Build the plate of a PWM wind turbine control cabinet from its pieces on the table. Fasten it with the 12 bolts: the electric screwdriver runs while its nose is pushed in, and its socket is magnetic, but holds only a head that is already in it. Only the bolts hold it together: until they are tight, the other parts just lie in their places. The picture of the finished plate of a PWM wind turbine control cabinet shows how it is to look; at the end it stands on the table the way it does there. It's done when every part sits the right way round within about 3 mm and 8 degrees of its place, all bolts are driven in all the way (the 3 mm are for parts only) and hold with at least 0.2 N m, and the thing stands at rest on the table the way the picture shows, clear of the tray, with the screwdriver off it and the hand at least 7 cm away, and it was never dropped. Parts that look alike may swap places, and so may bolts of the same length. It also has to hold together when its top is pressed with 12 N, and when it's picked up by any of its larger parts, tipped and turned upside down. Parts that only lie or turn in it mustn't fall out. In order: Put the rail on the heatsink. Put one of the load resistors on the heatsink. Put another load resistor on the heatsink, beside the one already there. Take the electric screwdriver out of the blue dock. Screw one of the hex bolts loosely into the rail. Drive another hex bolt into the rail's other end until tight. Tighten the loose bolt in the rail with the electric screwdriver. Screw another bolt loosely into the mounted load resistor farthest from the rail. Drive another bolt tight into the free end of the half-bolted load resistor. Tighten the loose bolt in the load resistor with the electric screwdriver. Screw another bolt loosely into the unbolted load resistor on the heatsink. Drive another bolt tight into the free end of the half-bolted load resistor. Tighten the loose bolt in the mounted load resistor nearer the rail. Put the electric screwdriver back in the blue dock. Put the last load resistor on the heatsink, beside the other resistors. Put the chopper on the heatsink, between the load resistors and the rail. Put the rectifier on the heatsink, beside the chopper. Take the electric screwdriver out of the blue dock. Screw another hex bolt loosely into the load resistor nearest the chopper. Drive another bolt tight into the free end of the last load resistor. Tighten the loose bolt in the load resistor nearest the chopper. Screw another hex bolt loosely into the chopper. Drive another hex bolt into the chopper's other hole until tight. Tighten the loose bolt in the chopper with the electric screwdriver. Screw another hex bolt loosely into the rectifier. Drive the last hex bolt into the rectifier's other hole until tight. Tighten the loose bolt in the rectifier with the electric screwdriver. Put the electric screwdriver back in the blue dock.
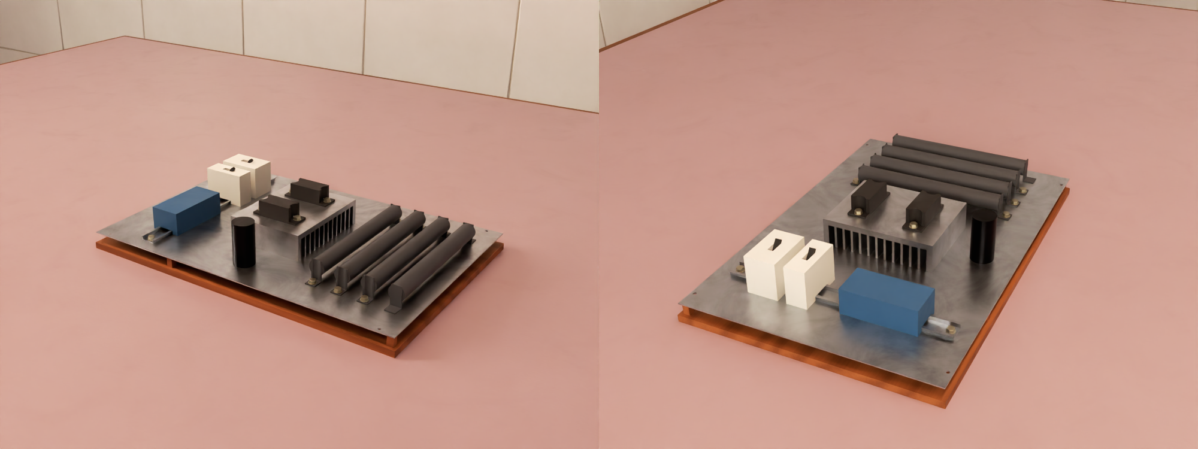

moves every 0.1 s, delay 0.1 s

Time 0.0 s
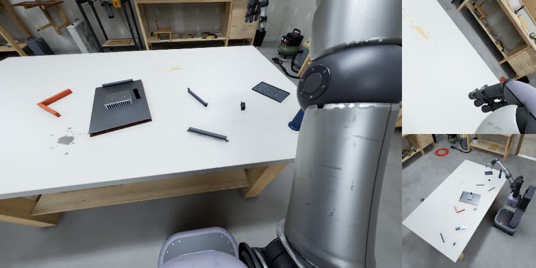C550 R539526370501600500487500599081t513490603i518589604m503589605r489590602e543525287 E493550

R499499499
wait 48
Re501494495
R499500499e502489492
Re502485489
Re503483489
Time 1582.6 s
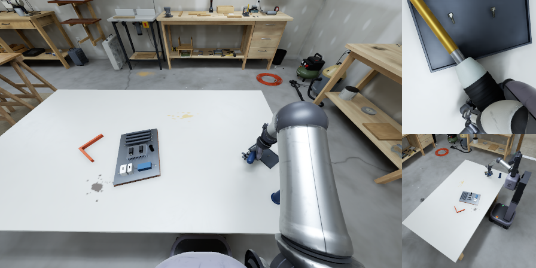C550 R558656347426562527546575453000t514555598i518560605m504532601r490544600e552555301 E500550

hold
R499499500
R497499499
R496499499502501503500
R496498500507504507500
R498497500508505509500
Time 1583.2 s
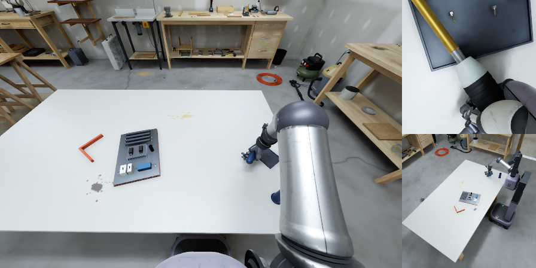C550 R557656347426561529544577453000t514555598i518560605m504532602r490544600e552555301 E500550

R501497501
R502498501
R501498501502500501500
hold
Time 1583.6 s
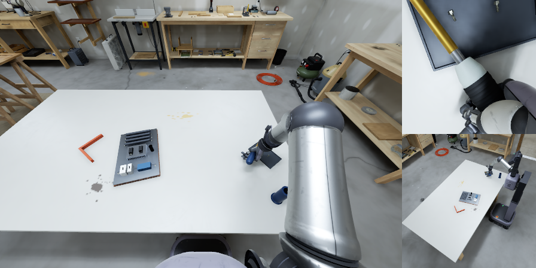C550 R557655347423553535537582457000t514555598i518560605m504532602r490544600e557554300 E500550

hold
hold
hold
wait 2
R499499499
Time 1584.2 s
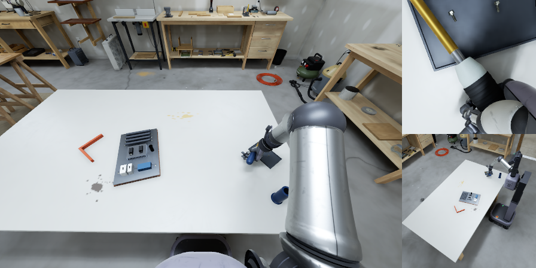C550 R557655348423552536537583458000t514555598i518560605m504532602r490544600e558554299 E500550

R497499498
R497498499503502504500
R497496500507504509500
R499496500507504509500
R501496501
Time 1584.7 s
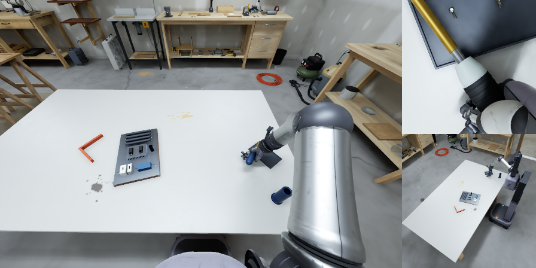C550 R557655347421547540531586460000t514555598i518560605m504532602r490544600e561553298 E500550

R502497501
R500498501501500501500
hold
hold
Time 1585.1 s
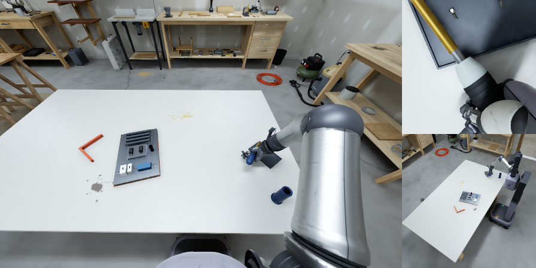C550 R557654348420542543527589462000t514555598i518560605m504532602r490544600e565554297 E500550

hold
R500499500
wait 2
R498499499
R497499498501500501500
R497497499505503506500
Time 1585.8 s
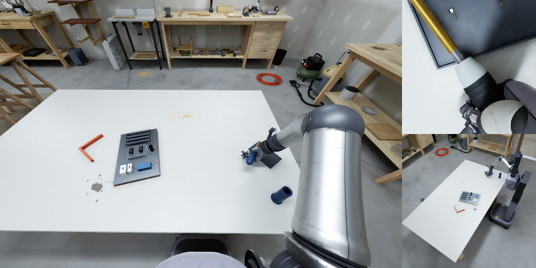C550 R557654348420542543527589463000t514555598i518560605m504532602r490544600e565554297 E500550

R499496499508504510500
R501496500507504508500
R503497501
hold
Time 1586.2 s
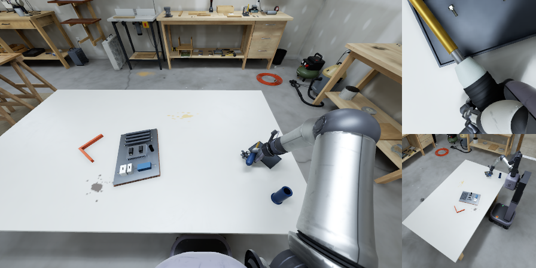C550 R557654348419532549517593468000t514555598i518560605m504532602r490544600e570554295 E500550

hold
R500499501
hold
hold
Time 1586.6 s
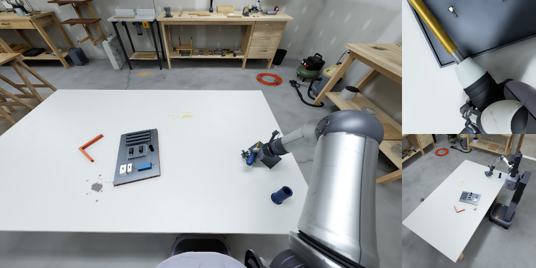C550 R557653348419531550516594469000t514555598i518560605m504532602r490544600e572555294 E500550

hold
hold
hold
R499498499
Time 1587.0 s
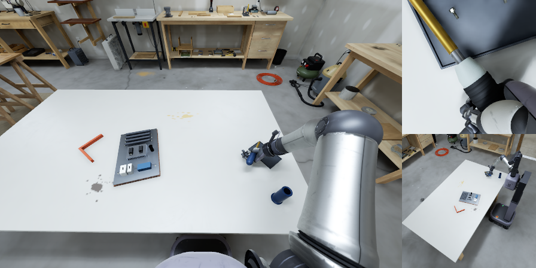C550 R557653349419531550517594469000t514555598i518560605m504532602r490544600e572555294 E500550

hold
R499496498
R498494496
R498488494
R498483493
R498481493
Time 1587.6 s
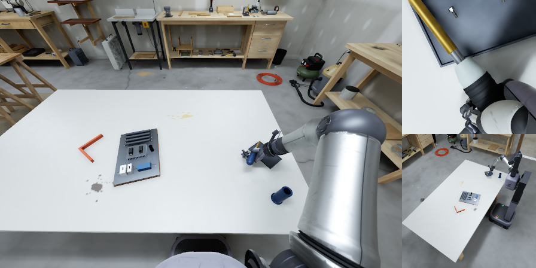C550 R557652348419531549517594469000t514555598i518560605m504532602r490544600e571553293 E500550

R498483495
R499488496
R499492498499501500500
R500491499498503500500
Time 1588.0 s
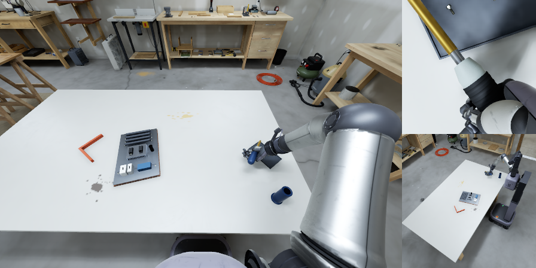C550 R557647346419531549517594469000t514555598i518560605m504532602r490544600e571549292 E500550

R499487499497506501500
R500483499495511502500
R502481500493516503500
R504483502491519504500
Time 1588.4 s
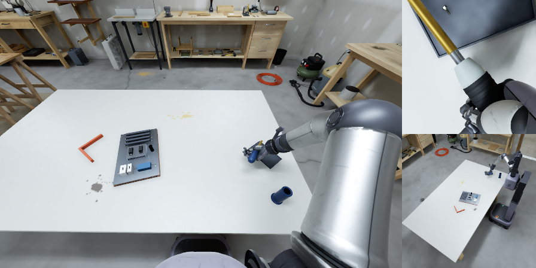C550 R557644346421531553513593465000t514555598i518560605m504532602r490544600e570546291 E500550

R506487504491521505500
R507490505491522506500
R509491506491523507500
R509492506490523507500
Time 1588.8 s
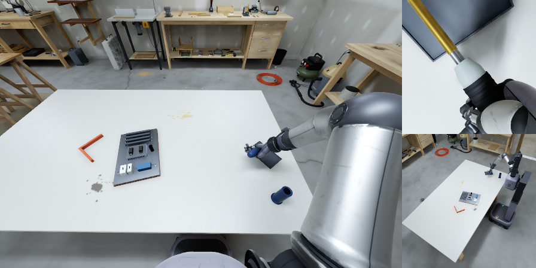C550 R559640348433533566499589455000t514555598i518560605m504532602r490544600e568542290 E500550

R508493506490522507500
R508492506490522507500
R508492506491522507500
R507492506491523507500
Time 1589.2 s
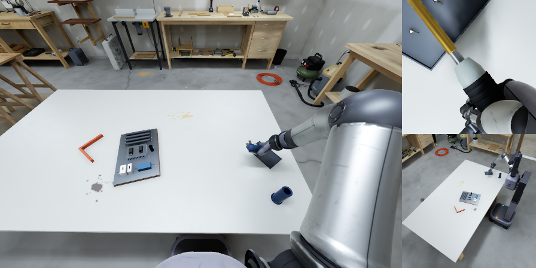C550 R563638350448536578480583448000t514555598i518560605m504532602r490544600e566541290 E500550

R507492506491523507500
R507492507491523507500
R508492507493522508500
R508492508495522509500
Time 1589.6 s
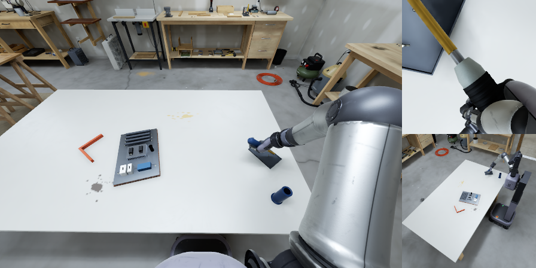C550 R566636353466540585460576448000t514555598i518560605m504532602r490544600e564540290 E500550

R508492507496522510500
R508492507497523511500
R508492506498523511500
R508492506499523512500e513498492
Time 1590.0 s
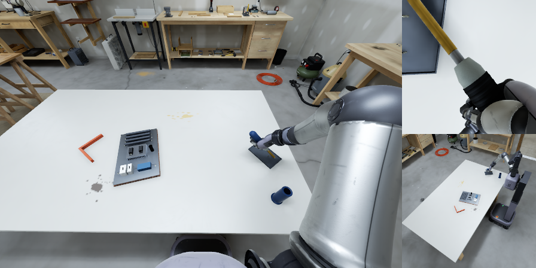C550 R569634356483542589441568457000t514555598i518560605m504532602r490544600e565539289 E500550

R508492506499522512500
R508492506499522512500
R508492507499522512500
R508492507499522511500
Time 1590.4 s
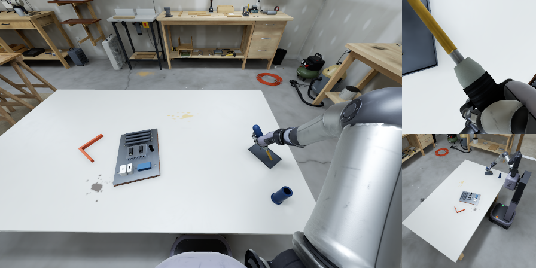C550 R573632358500542591423558473000t514555598i518560605m504532602r490544600e568539287 E500550

R507492508499522512500
R508492507499522511500
R507493507499522511500
R507494506499520510500
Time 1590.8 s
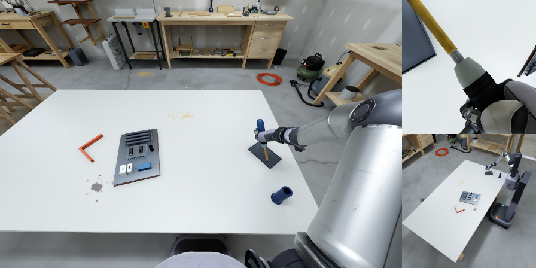C550 R576630361516543589412547493000t514555598i518560605m504532602r490544600e571538285 E500550

R505495505499516509500
R503496503499511506500
hold
R500497500
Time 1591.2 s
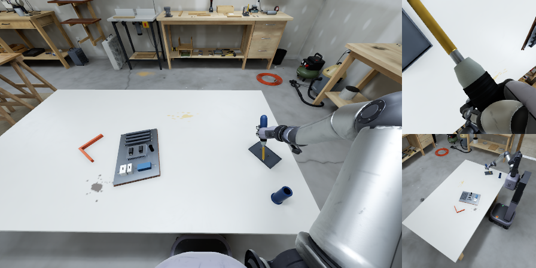C550 R579629363529546584408538510000t514555598i518560605m504532602r490544600e572538284 E500550

hold
hold
hold
hold
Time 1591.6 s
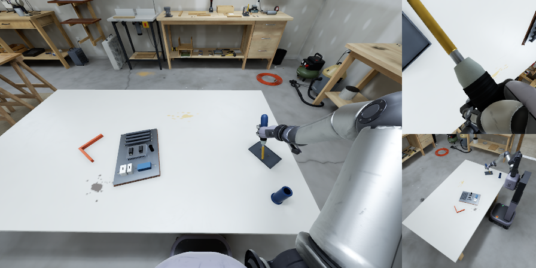C550 R579629363530547583408538512000t514555598i518560605m504532602r490544600e572538284 E500550

hold
hold
R499499499500501501500
hold
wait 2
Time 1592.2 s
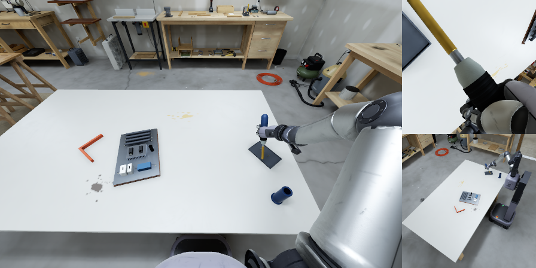C550 R579629363530547583408537513000t514555598i518560605m504532602r490544600e572538284 E500550

hold
hold
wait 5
B499505500
B499513500
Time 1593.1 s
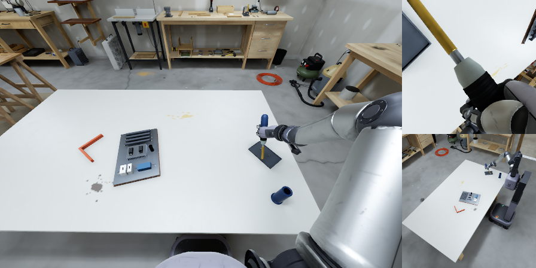C550 R579629363530547583408537513000t514555598i518560605m504532602r490544600e572538284 E500550

B498523500
B497531500
B495539499
B495546499
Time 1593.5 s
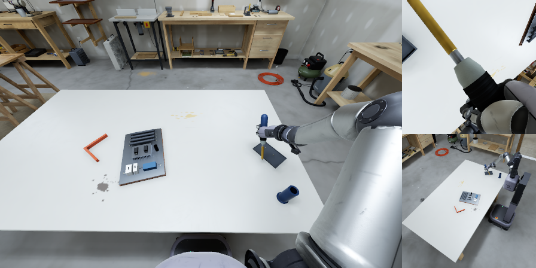C550 R578629363530547583408537513000t514555598i518560605m504532602r490544600e571538284 E500550

B494552500
B494558500
R498498499 B493562499
B493566499
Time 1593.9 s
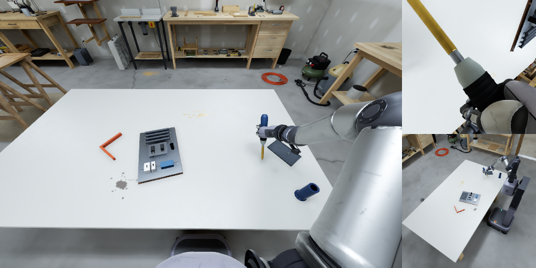C550 R579629363530547583408537513000t514555598i518560605m504532602r490544600e571538284 E500550

B493568499
B493569499
B492569500
B492569500
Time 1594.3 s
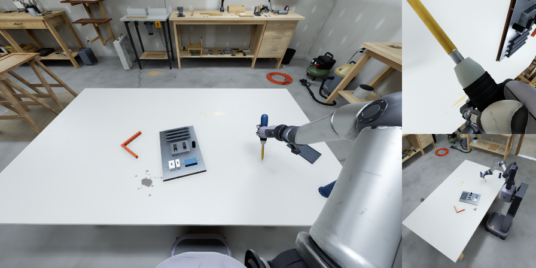C550 R579629363530547583408537513000t514555598i518560605m504532602r490544600e572538284 E500550

B493566499
B493563499
B493558499
B494553499
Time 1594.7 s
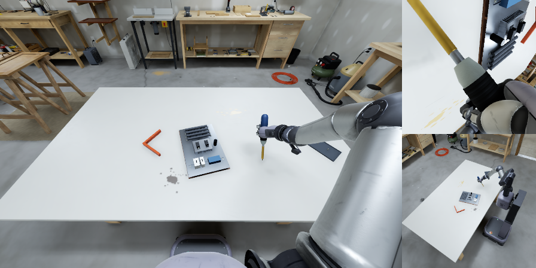C550 R579629363531547583408537513000t514555598i518560605m504532602r490544600e573538284 E500550

B495546500
B496539500
B497531500
B498523500
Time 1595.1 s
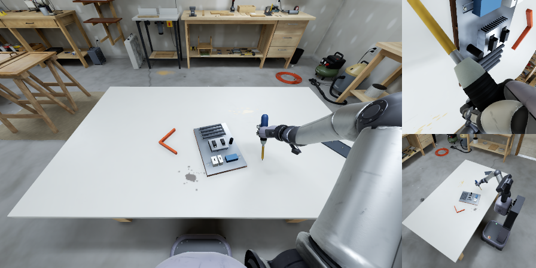C550 R579629363531547583408537513000t514555598i518560605m504532602r490544600e573538284 E500550

B499514500
B499506500
hold
hold
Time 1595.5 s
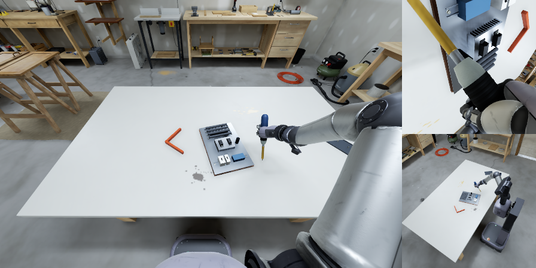C550 R579629363531547583408537513000t514555598i518560605m504532602r490544600e573538284 E500550

hold
hold
hold
hold
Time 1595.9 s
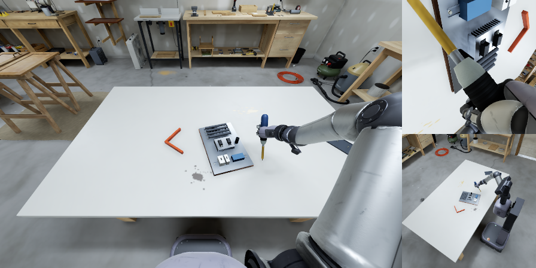C550 R579629363530547583408537513000t514555598i518560605m504532602r490544600e572538284 E500550

hold
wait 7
R498498498
R497498496500499500500
R492497489500497500500
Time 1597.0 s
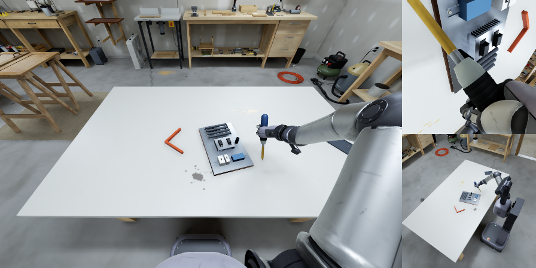C550 R579629363530547583408537513000t514555598i518560605m504532602r490544600e572538284 E500550

R486496481501494501500
R478494470502489501500
R470492462503485502500
R461489461503483502500i499492498
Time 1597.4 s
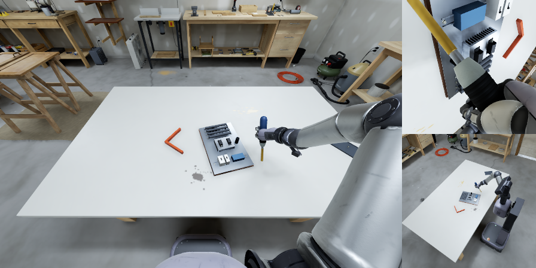C550 R575628359526546585407536508000t514555598i518560605m504532602r490544600e573536281 E500550

R454488465503482502500
R446487476503481502500
R441487486503480503500e491492497
R438487496503480503500
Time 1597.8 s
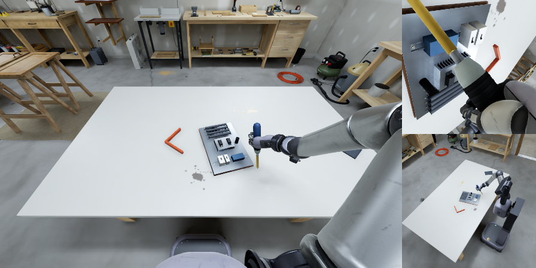C550 R562625348508543590407535492000t514555598i517560604m504532602r490544600e572531277 E500550

R438487502503480503500
R441487511502480503500
R445487519502481503500
R453488523502483503500
